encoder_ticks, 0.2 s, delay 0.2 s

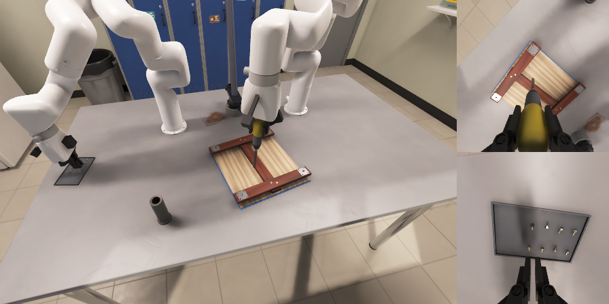R joints -3 27 -61 129 36 49 6, 268 -711 58, 1 11 -99, -100 9 0, 6. L joints 14 18 33 91 -10 74 9, 471 -41 265, 0 0 -100, -64 -77 0, 34. Camera 940 -231 658, -69 14 -71, 22 98 -2
2016,2350,1350,3518,2459,2608,2117,6,2205,2254,2428,3083,1937,2895,2149,34

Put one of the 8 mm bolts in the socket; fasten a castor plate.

1953,2394,1393,3476,2488,2617,2086,8,2205,2253,2428,3082,1937,2896,2149,0
